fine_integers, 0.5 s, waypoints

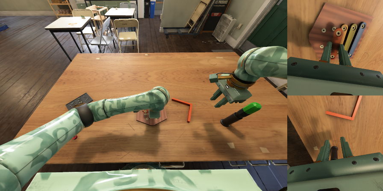R 399 -338 183, 0 0 -100, 100 4 0, 29. L 419 -51 67, 28 1 -96, 96 2 28, 20. Base. Camera 161 -2 553, 60 -1 -80, -1 -100 0
39884,-33796,18299,-21764,-22628,-43,2922,41894,-5103,6717,20506,20964,3006,2020,0,0,0

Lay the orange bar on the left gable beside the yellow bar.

39891,-33735,18310,-21764,-22626,-49,2922,41772,-5584,5823,20308,21102,2921,1631,0,3,-1
